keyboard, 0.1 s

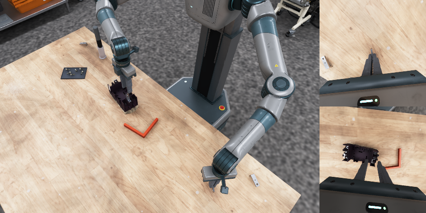R -166 917 785, 0 100 -3, 64 -2 -76, 36. L 233 1052 339, 0 100 0, -99 0 -11, 4. Base. Camera 1083, 0 81 59, 100 0 0

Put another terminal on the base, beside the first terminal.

R> d5 r10 w6 k3 q6 j1 L> a8 r10 w11 i2 q4 l1 x4
